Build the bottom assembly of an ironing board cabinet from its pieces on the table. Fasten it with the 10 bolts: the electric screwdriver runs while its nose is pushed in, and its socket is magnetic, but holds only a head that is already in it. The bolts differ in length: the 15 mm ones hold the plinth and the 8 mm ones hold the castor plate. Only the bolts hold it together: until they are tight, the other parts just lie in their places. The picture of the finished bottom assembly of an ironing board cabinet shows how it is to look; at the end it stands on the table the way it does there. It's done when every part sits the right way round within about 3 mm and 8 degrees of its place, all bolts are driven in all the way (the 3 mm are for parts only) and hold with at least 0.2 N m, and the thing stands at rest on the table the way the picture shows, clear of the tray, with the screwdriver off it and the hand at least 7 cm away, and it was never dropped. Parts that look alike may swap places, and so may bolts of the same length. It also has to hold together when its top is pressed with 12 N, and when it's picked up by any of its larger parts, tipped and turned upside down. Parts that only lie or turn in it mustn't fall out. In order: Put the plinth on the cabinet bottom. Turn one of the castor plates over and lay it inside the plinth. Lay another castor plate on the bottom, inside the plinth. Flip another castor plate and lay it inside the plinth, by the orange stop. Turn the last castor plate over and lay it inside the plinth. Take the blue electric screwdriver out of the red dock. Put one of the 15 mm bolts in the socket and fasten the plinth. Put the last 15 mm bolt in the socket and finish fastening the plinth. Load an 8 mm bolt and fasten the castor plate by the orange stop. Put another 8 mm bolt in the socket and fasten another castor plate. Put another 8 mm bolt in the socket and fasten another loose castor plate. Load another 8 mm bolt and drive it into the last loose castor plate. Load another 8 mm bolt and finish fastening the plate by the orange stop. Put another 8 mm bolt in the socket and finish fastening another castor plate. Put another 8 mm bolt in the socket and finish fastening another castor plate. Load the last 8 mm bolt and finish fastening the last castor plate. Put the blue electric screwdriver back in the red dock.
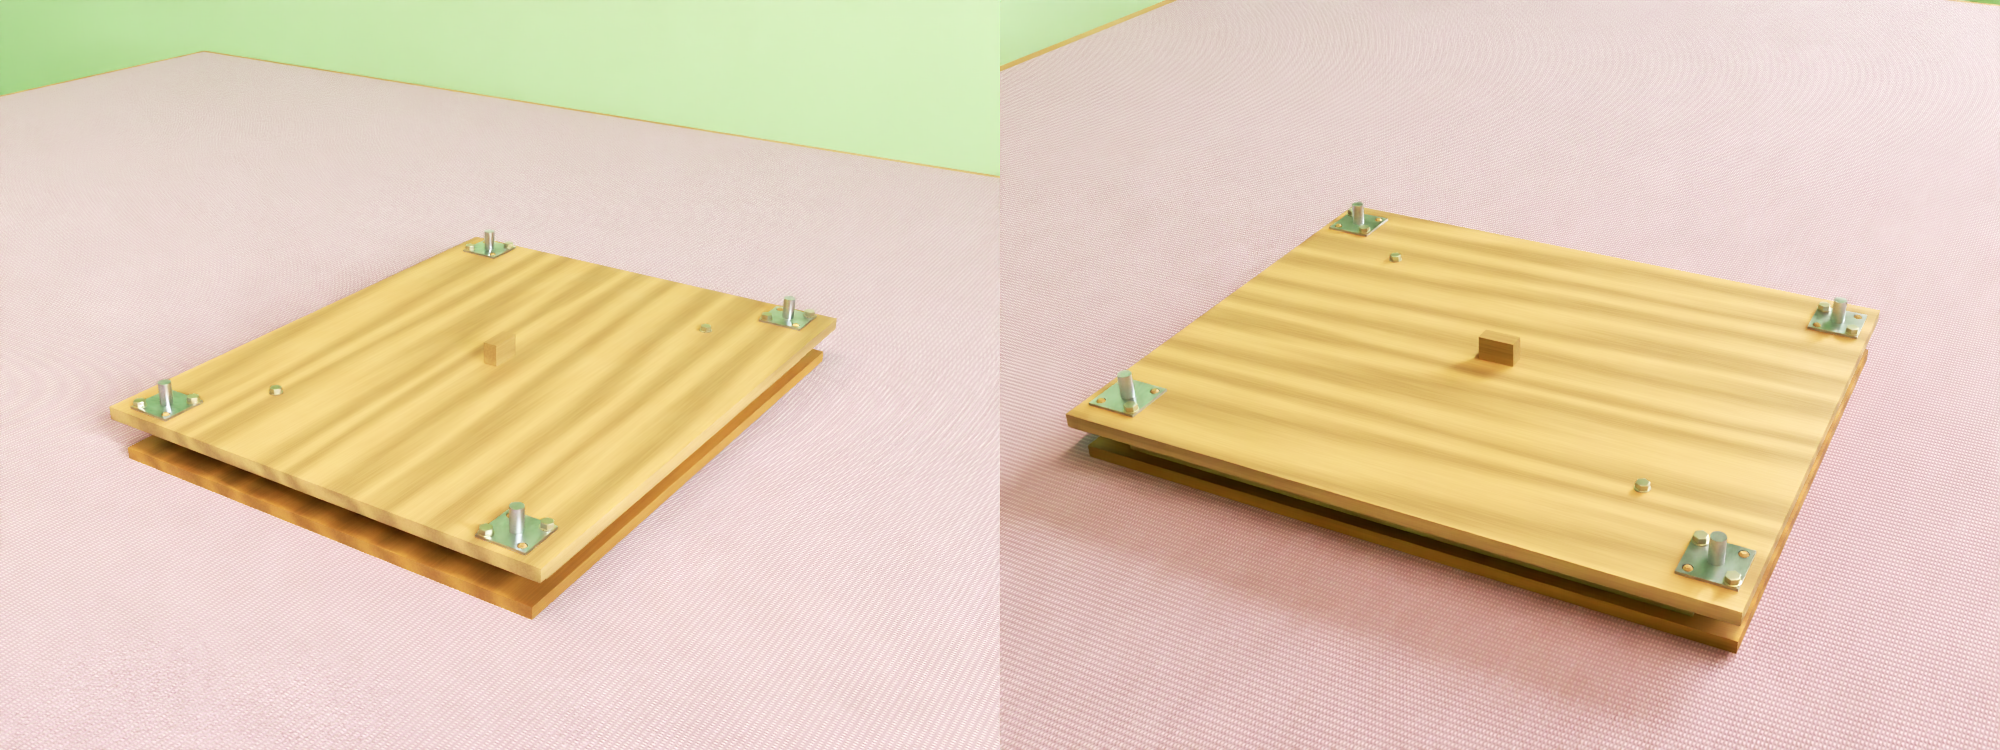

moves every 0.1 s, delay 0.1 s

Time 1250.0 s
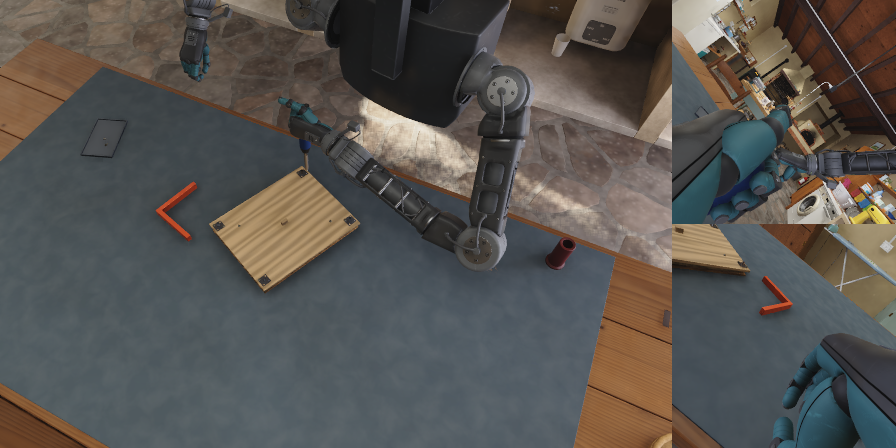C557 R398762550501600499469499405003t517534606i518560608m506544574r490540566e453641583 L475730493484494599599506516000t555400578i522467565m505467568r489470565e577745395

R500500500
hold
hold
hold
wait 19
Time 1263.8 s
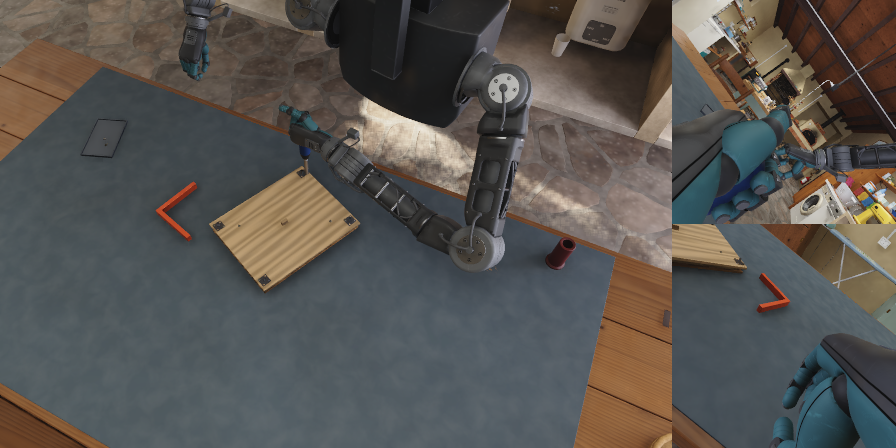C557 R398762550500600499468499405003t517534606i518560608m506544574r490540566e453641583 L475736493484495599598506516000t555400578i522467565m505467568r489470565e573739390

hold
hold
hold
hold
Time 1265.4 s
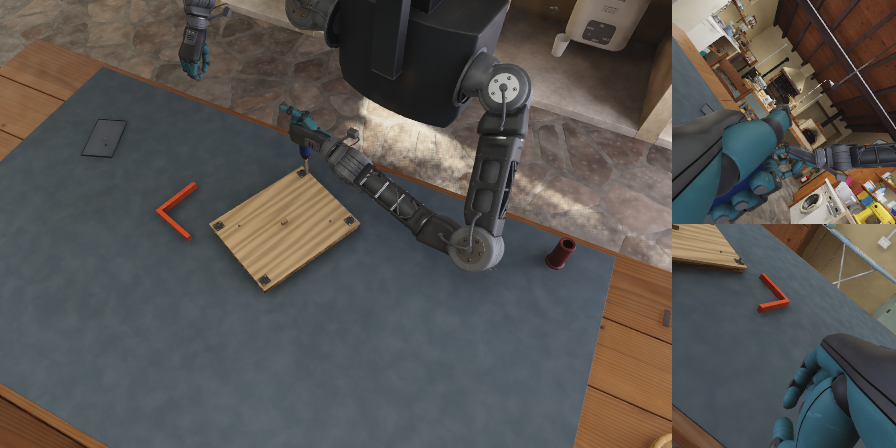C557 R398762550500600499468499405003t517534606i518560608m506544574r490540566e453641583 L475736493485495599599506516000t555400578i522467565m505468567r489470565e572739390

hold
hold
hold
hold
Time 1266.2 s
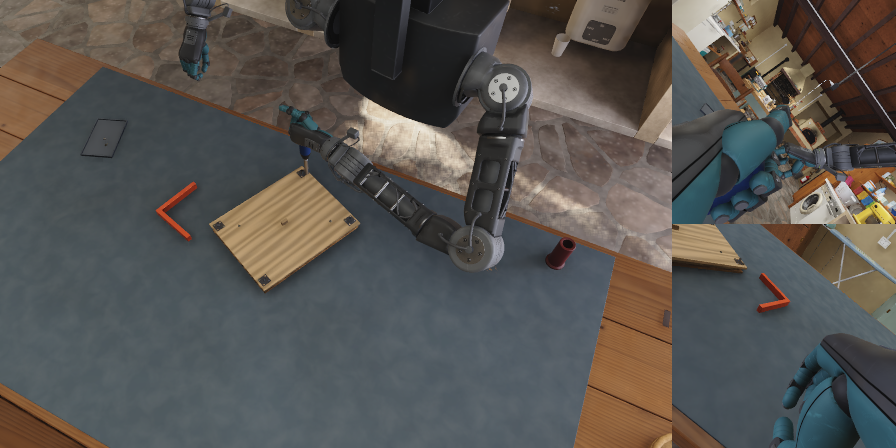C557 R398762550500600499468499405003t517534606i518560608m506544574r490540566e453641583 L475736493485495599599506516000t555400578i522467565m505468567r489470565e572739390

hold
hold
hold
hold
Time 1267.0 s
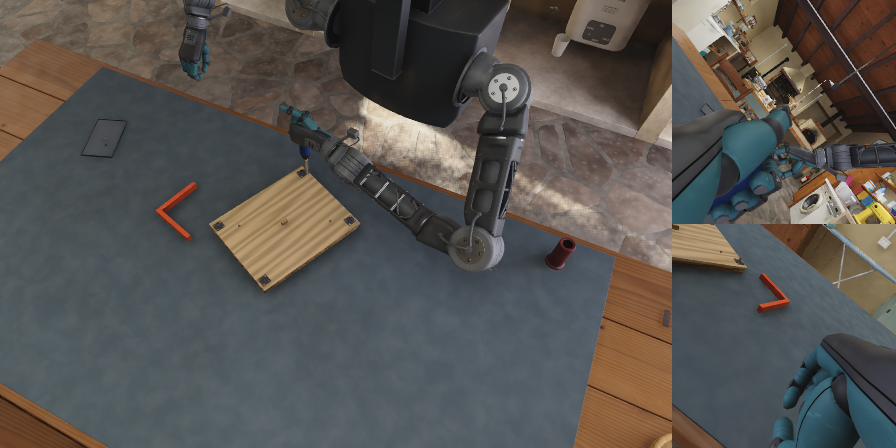C557 R398762550500600499468499405003t517534606i518560608m506544574r490540566e453641583 L475736493485495599599506516000t555400578i522467565m505468567r489470565e572739390

hold
hold
hold
hold
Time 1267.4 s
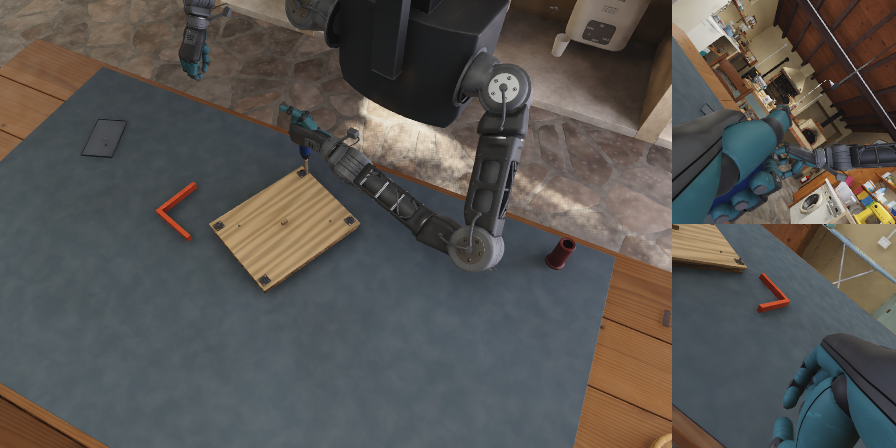C557 R398762550500600499468499405003t517534606i518560608m506544574r490540566e453641583 L475736493485495599599506516000t555400578i522467565m505468567r489470565e572739390

hold
hold
hold
hold
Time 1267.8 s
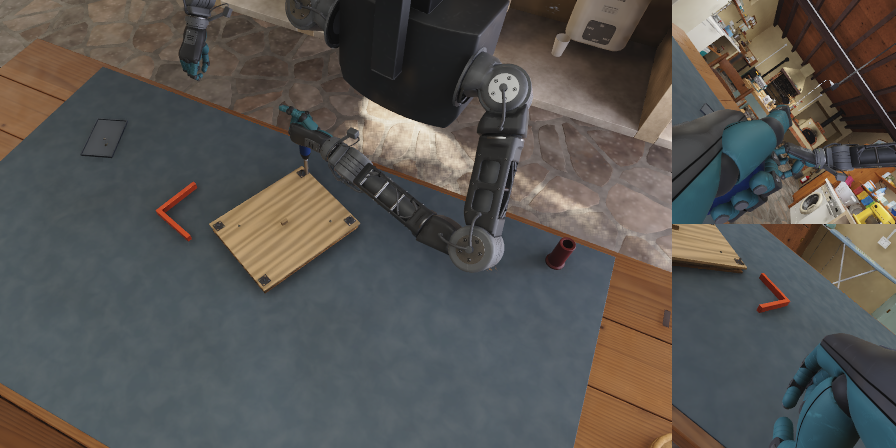C557 R398762550500600499468499405003t517534606i518560608m506544574r490540566e453641583 L475736493485495599599506516000t555400578i522467565m505468567r489470565e572739390

hold
hold
hold
hold
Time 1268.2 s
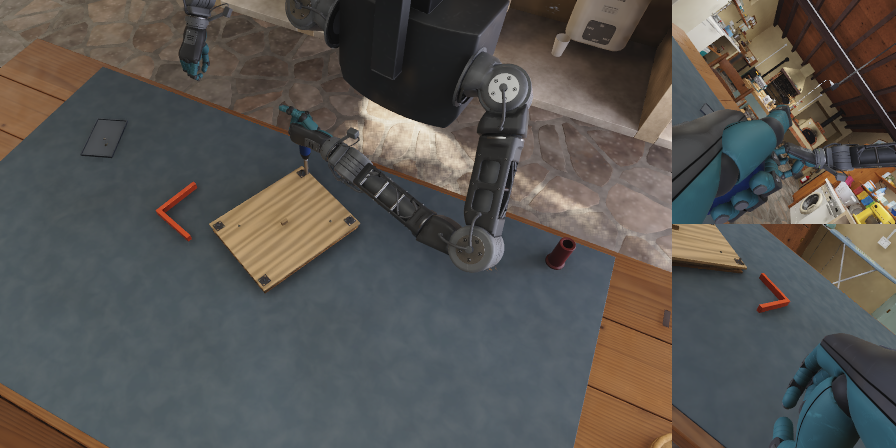C557 R398762550500600499468499405003t517534606i518560608m506544574r490540566e453641583 L475736493485495599599506516000t555400578i522467565m505468567r489470565e572739390

hold
hold
hold
hold
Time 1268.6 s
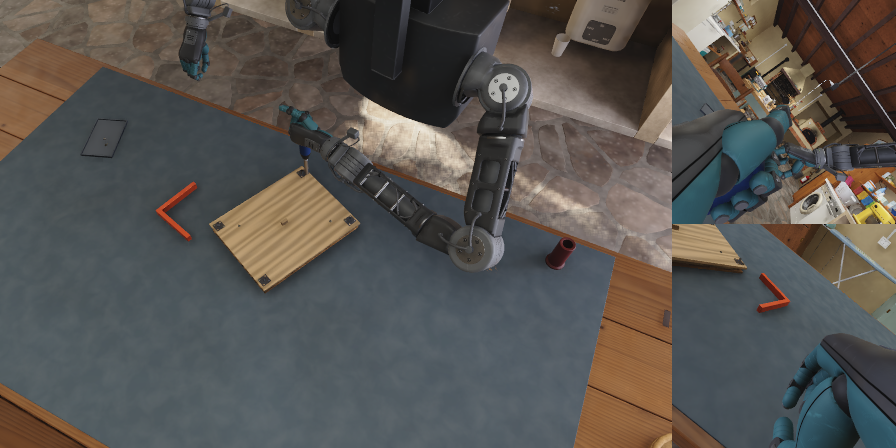C557 R398762550500600499468499405003t517534606i518560608m506544574r490540566e453641583 L475736493485495599599506516000t555400578i522467565m505468567r489470565e572739390

hold
hold
hold
hold
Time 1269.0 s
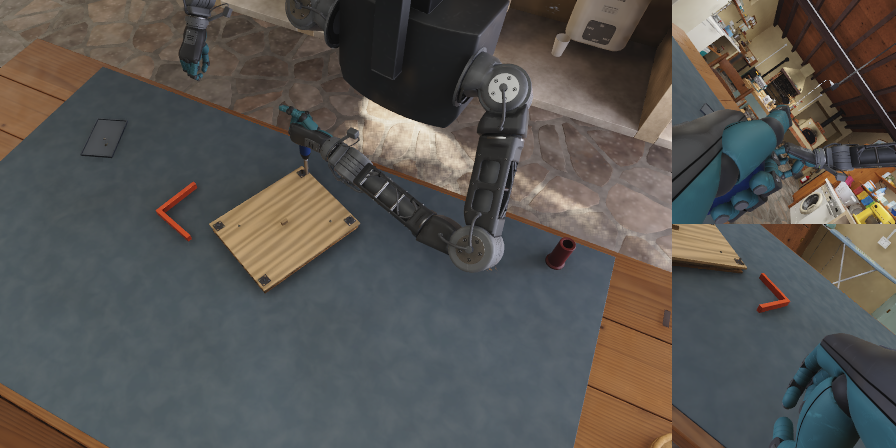C557 R398762550500600499468499405003t517534606i518560608m506544574r490540566e453641583 L475736493485495599599506516000t555400578i522467565m505468567r489470565e572739390

hold
hold
hold
hold
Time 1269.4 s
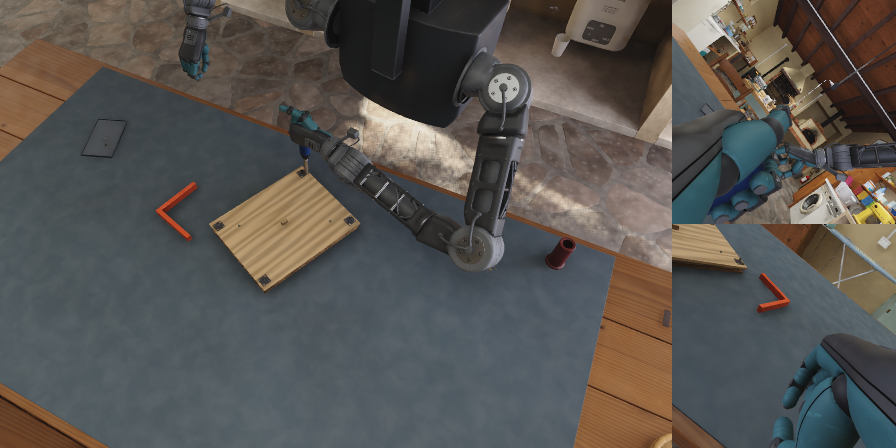C557 R398762550500600499468499405003t517534606i518560608m506544574r490540566e453641583 L475736493485495599599506516000t555400578i522467565m505468567r489470565e572739390

hold
hold
hold
hold
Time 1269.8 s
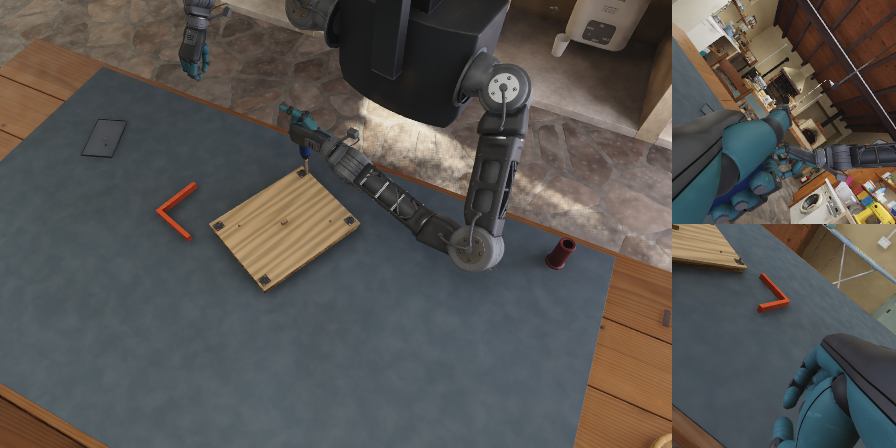C557 R398762550500600499468499405003t517534606i518560608m506544574r490540566e453641583 L475736493485495599599506516000t555400578i522467565m505468567r489470565e572739390

hold
hold
hold
hold
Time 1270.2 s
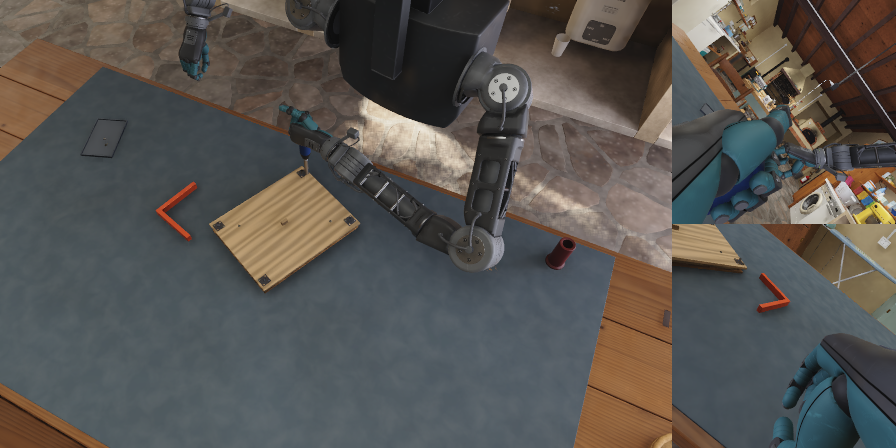C557 R398762550500600499468499405003t517534606i518560608m506544574r490540566e453641583 L475736493485495599599506516000t555400578i522467565m505468567r489470565e572739390

hold
hold
hold
hold
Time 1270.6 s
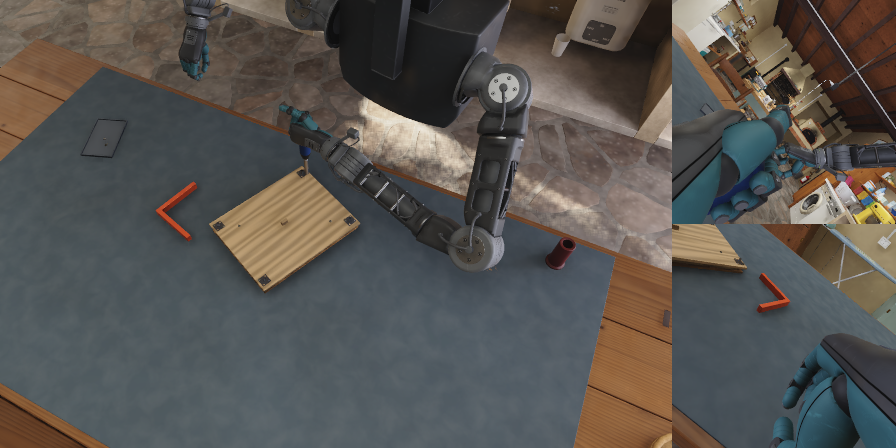C557 R398762550500600499468499405003t517534606i518560608m506544574r490540566e453641583 L475736493485495599599506516000t555400578i522467565m505468567r489470565e572739390

hold
hold
hold
hold
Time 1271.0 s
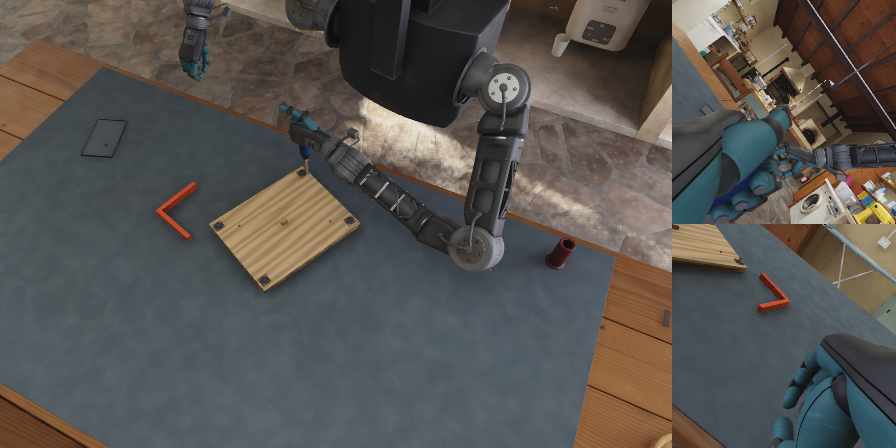C557 R398762550500600499468499405003t517534606i518560608m506544574r490540566e453641583 L475736493485495599599506516000t555400578i522467565m505468567r489470565e572739390

hold
hold
hold
hold
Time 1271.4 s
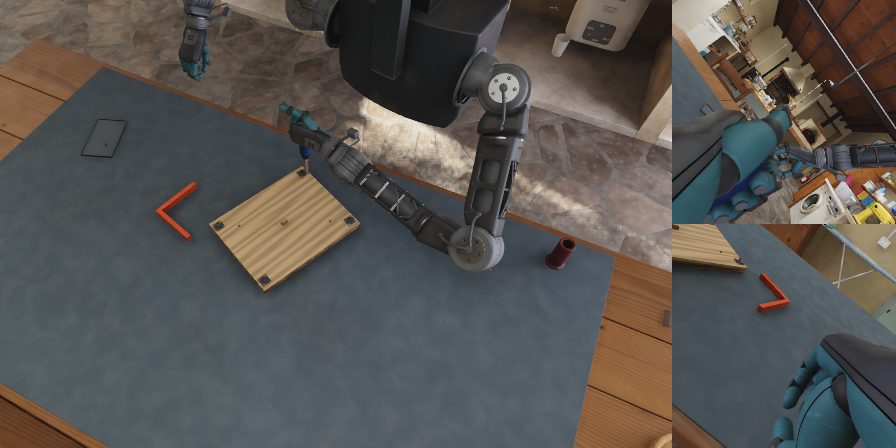C557 R398762550500600499468499405003t517534606i518560608m506544574r490540566e453641583 L475736493485495599599506516000t555400578i522467565m505468567r489470565e572739390

hold
hold
hold
hold
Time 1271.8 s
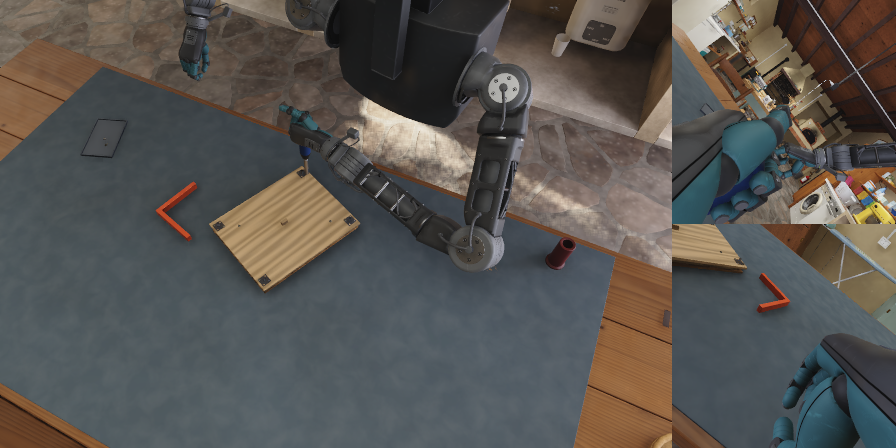C557 R398762550500600499468499405003t517534606i518560608m506544574r490540566e453641583 L475736493485495599599506516000t555400578i522467565m505468567r489470565e572739390

hold
hold
hold
hold
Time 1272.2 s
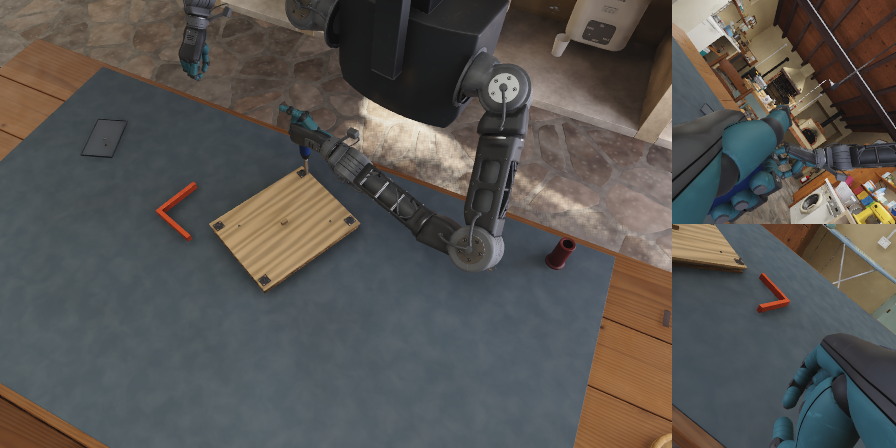C557 R398762550500600499468499405003t517534606i518560608m506544574r490540566e453641583 L475736493485495599599506516000t555400578i522467565m505468567r489470565e572739390

hold
hold
hold
hold
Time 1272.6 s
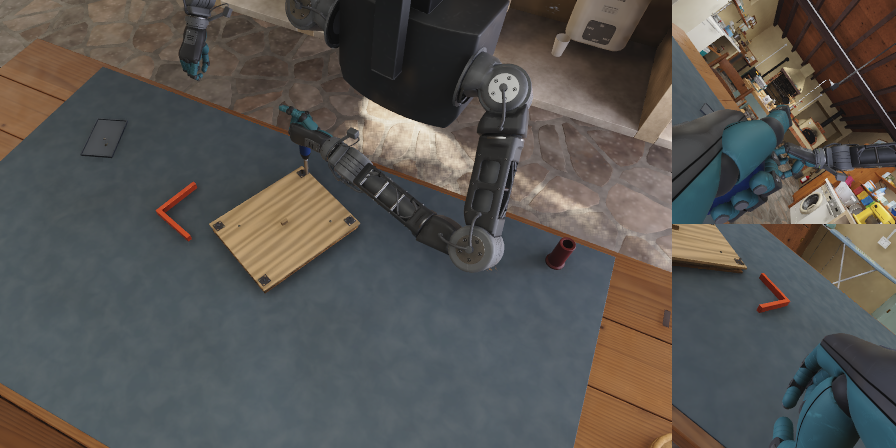C557 R398762550500600499468499405003t517534606i518560608m506544574r490540566e453641583 L475736493485495599599506516000t555400578i522467565m505468567r489470565e572739390

hold
hold
hold
hold
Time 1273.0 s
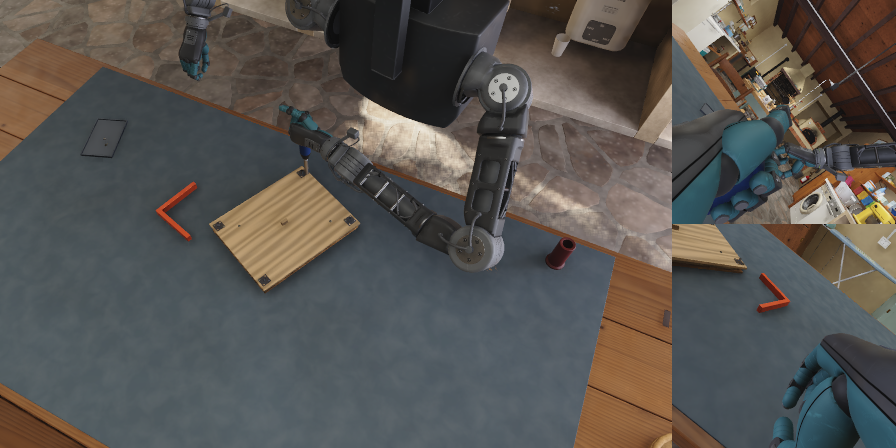C557 R398762550500600499468499405003t517534606i518560608m506544574r490540566e453641583 L475736493485495599599506516000t555400578i522467565m505468567r489470565e572739390

hold
hold
hold
hold
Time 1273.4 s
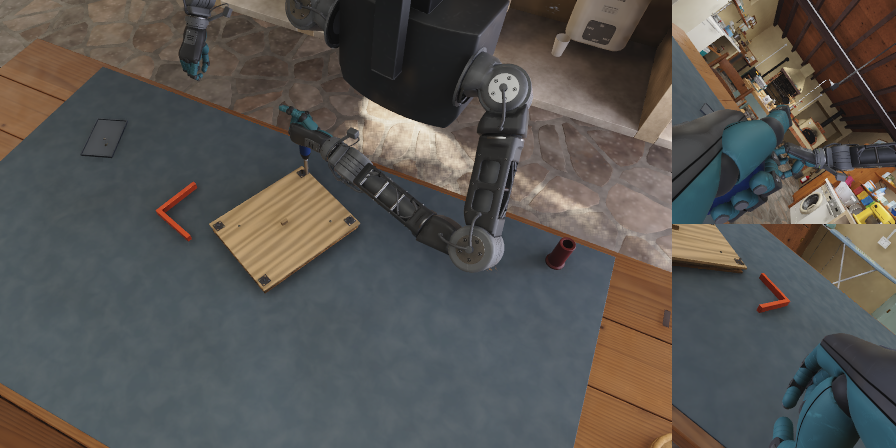C557 R398762550500600499468499405003t517534606i518560608m506544574r490540566e453641583 L475736493485495599599506516000t555400578i522467565m505468567r489470565e572739390

hold
hold
hold
hold
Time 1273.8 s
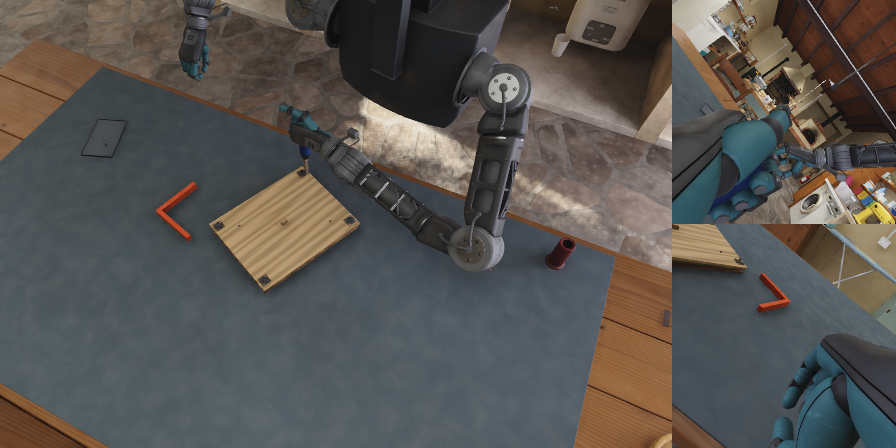C557 R398762550500600499468499405003t517534606i518560608m506544574r490540566e453641583 L475736493485495599599506516000t555400578i522467565m505468567r489470565e572739390

hold
hold
hold
hold
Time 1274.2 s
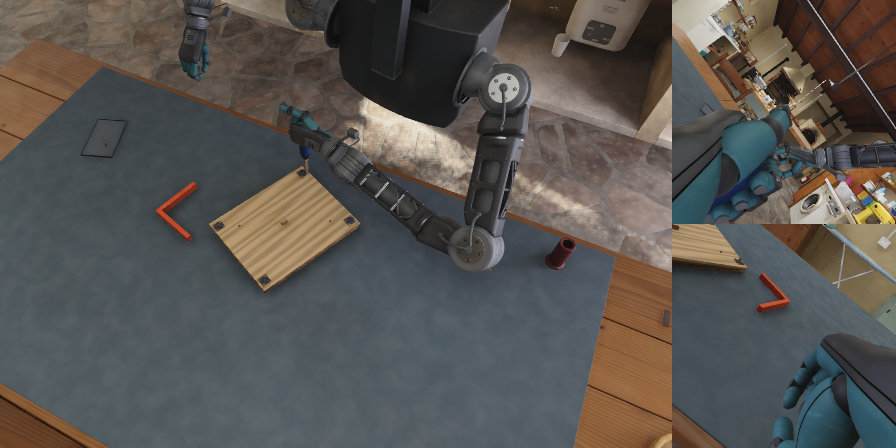C557 R398762550500600499468499405003t517534606i518560608m506544574r490540566e453641583 L475736493485495599599506516000t555400578i522467565m505468567r489470565e572739390

hold
L501504499
L501501500
L500497500
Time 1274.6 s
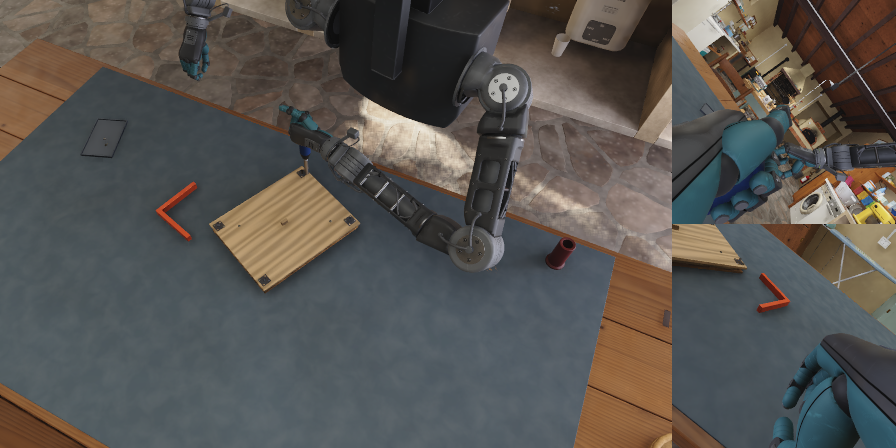C557 R398762550500600499468499405003t517534606i518560608m506544574r490540566e453641583 L475736493485495599599506516000t555400578i522467565m505468567r489470565e573739390

L500493500
L500489500
L501479500
L501472500
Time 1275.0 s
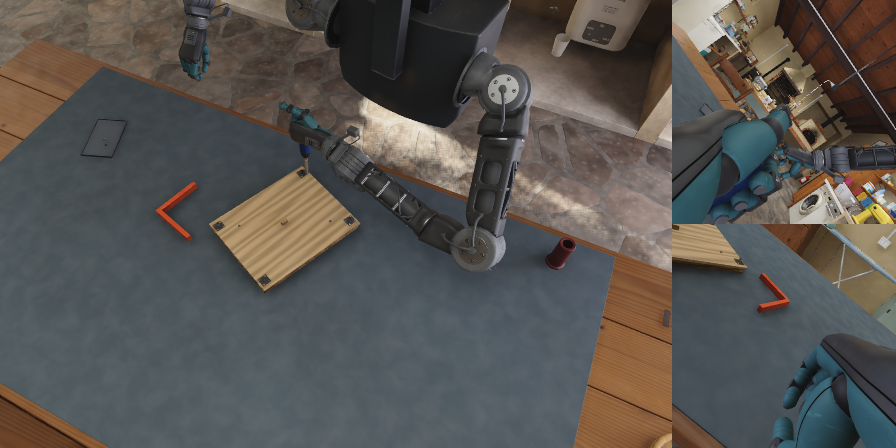C557 R398762550501600499468499405003t517534606i518560608m506544574r490540566e453641583 L475734493484494599599506516000t555400578i522467564m505468567r489470565e575742392

L500469500
L499469499
L499475499
L500484499
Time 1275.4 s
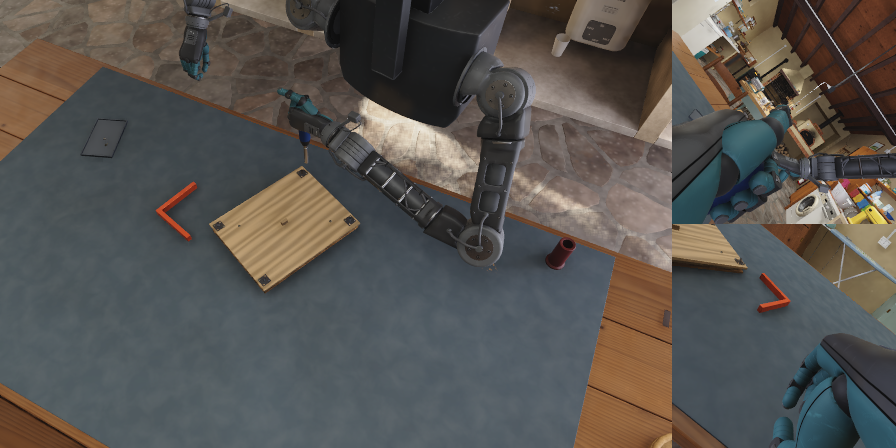C557 R398762550501600499468499405003t517534606i518560608m506544574r490540566e453641583 L475722493484494599599506516000t555400578i522467564m505468567r489470565e579752402

L500492500
L500497500
L500500500500500500500
hold
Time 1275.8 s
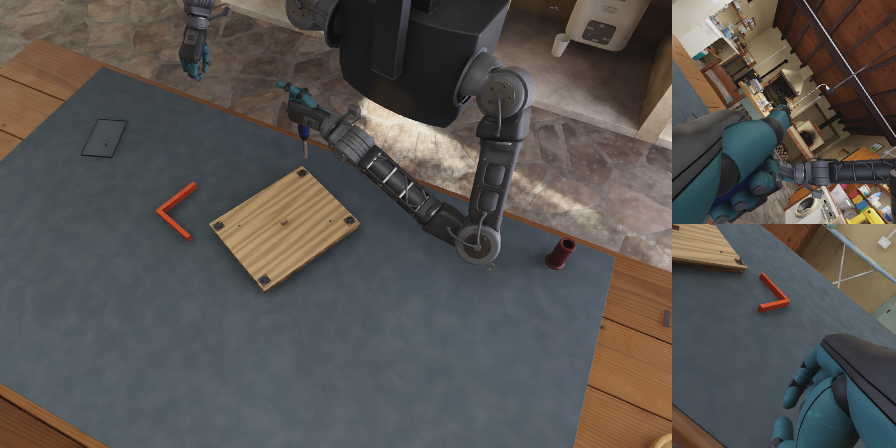C557 R398762550501600499468499405003t517534606i518560608m506544574r490540566e453641583 L475717493484494599599506516000t555400578i522467564m505468567r489470565e579753404

hold
hold
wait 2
B503500500
B512502500
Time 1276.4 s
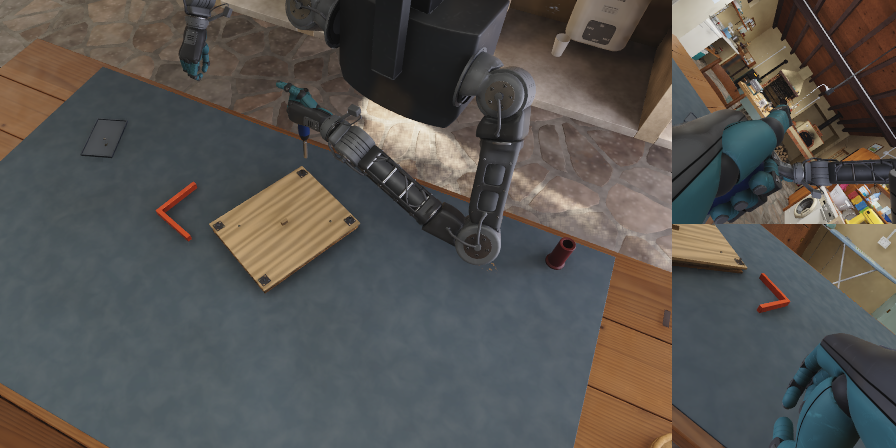C557 R398762550501600499468499405003t517534606i518560608m506544574r490540566e453641583 L475717493484493599599506516000t555400578i522467564m505468567r489470565e579753404

B527505500
B542507499
B553509499
B557510499
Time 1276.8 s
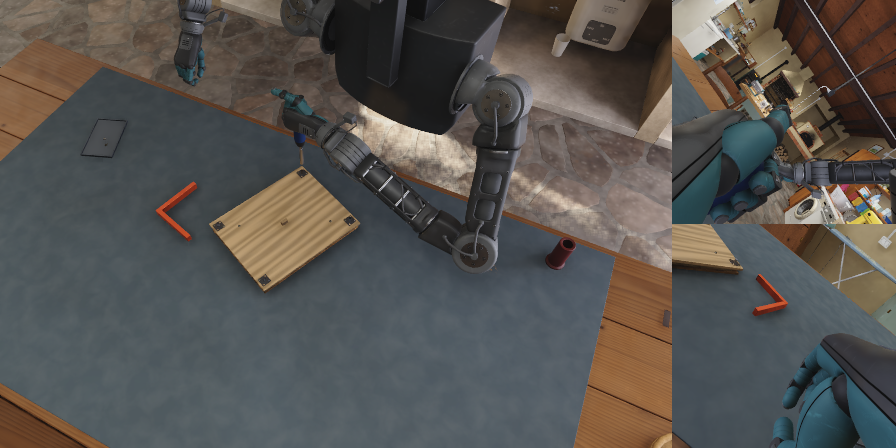C557 R394762542501600499468499405003t517534606i518560608m506544574r490540566e449641575 L471718485484493599599505516000t555400578i522467564m505468567r489470565e574753396

B556510499
B549508499
B537506499
B521504500
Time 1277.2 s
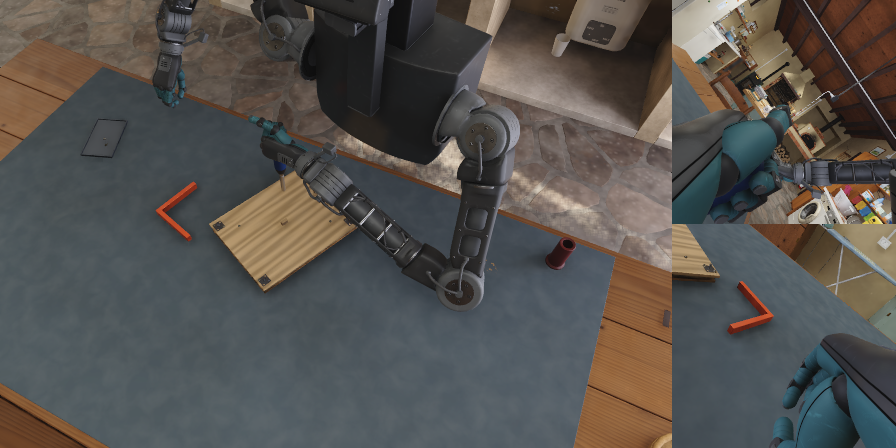C557 R384762520500600499468499405003t517534606i518560608m506544574r490540566e439641554 L461717463485494599599506516000t555400578i522467564m505468567r489470565e564753374

hold
hold
hold
hold
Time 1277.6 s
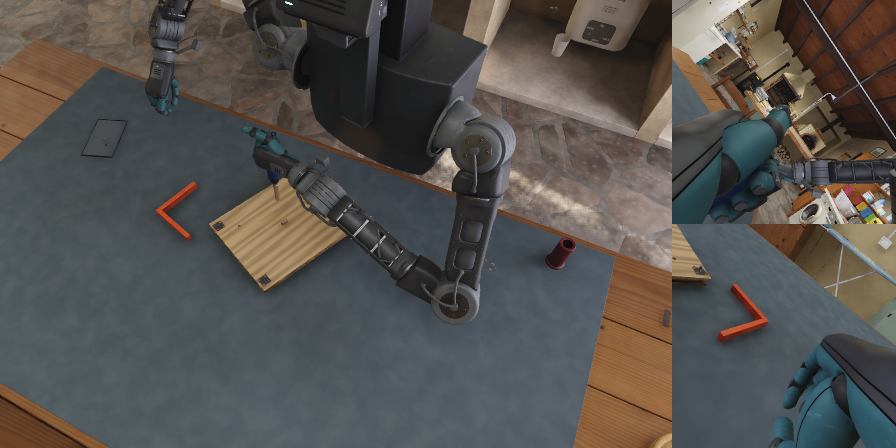C557 R382762516501600499468499405003t517534606i518560608m506544574r490540566e437641549 L458718459485494599599506516000t555400578i522467564m505468567r489470565e562753369

hold
hold
hold
hold
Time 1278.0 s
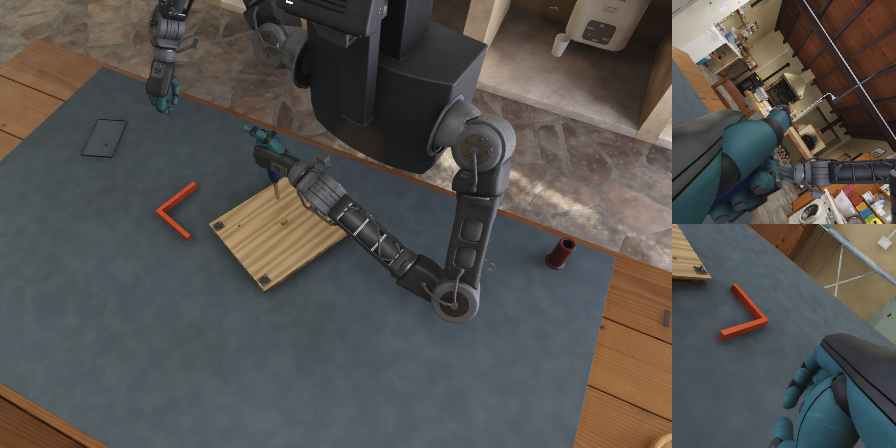C557 R382762516501600499467499405003t517534606i518560608m506544574r490540566e437641549 L458717459485493599599506516000t555400578i522467564m505468567r489470565e562753370

hold
hold
hold
hold
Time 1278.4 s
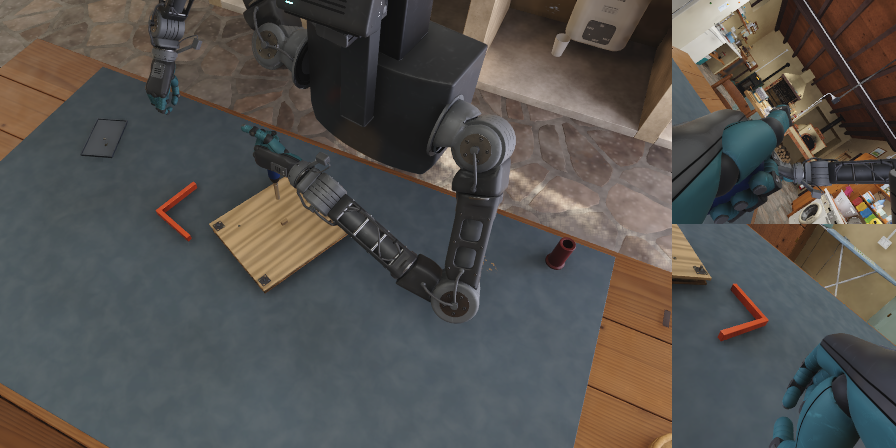C557 R382762516501600499467499405003t517534606i518560608m506544574r490540566e437641549 L458717459485493599599506516000t555400578i522467564m505468567r489470565e562753370

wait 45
R499500500
R493503500499499499500 L495499494500498500500
R484507500497498498500 L490499487501496499500
R473513500496496498500 L482499477502494498500
R464517500495495498500 L477499469503491498500
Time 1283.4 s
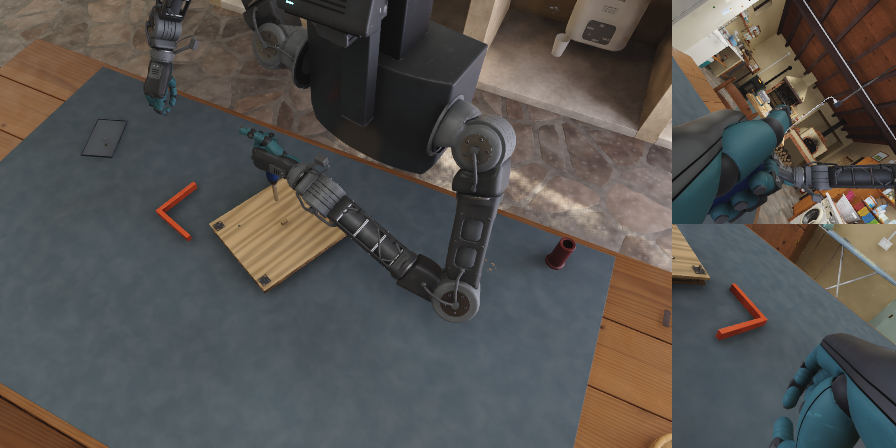C557 R379763516502600497469498405003t517534606i518560608m506544574r490540566e434643549 L456717457482492598598505518000t555400578i522467564m505468567r489470565e562754370

R457519499495494498500 L475496462502489499500
R454520500495495499500 L476492458501488499500
R452521500496495499500 L479489455501487500500
R452522499497496500500 L483489453500486500500
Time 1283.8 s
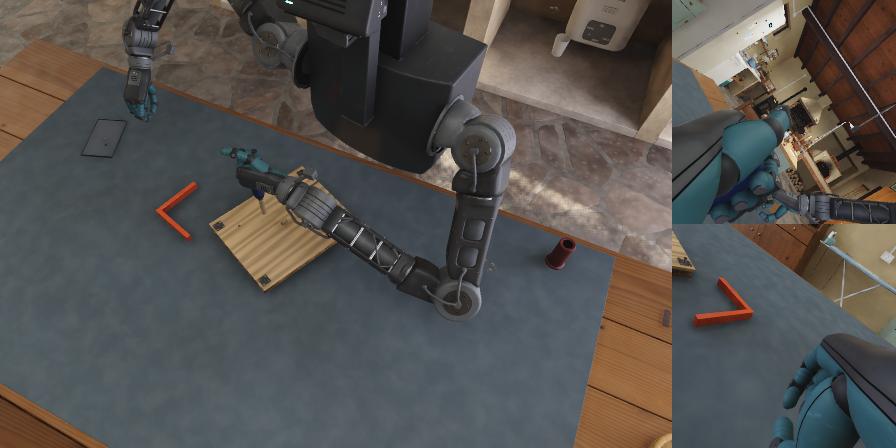C557 R362771516505599490476492403003t517534606i518560608m506544574r490540566e419657548 L446715442468489594595502532000t555400578i522467564m505468567r489470565e562755372

R453521498498496501500 L489488452498485500500
R454520498499497502500 L494487452497484500500
R454519498500497502500 L499488457497485500500
R454519497500498503500 L502489464496486500500
